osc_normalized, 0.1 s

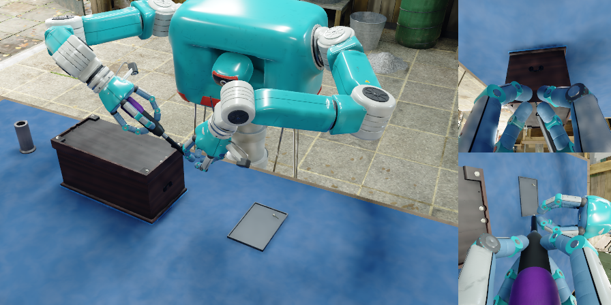R 507 -23 271, -18 70 -69, 77 54 35, 22, tips 0 -18 122, 18 0 122, 0 18 122, -18 0 122. L 485 84 190, -11 -50 -86, 82 45 -37, 13, tips 0 14 121, 13 0 121, 0 -13 121, -13 0 121. Base. Camera 1286 547 837, -75 -36 -56, -43 90 0

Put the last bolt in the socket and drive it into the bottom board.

[0.000, -0.059, 0.038, -0.024, -0.008, 0.007, 0.88, 0.000, 0.006, 0.000, 0.000, 0.000, 0.000, 0.000, 0.000, 0.000, 0.000, 0.000, 0.000, -0.022, 0.065, -0.021, 0.028, -0.009, -0.007, 1.00, 0.000, 0.007, 0.003, 0.011, 0.000, 0.008, 0.000, -0.014, 0.008, -0.011, 0.000, 0.008, 0.000, 0.000, 0.000]
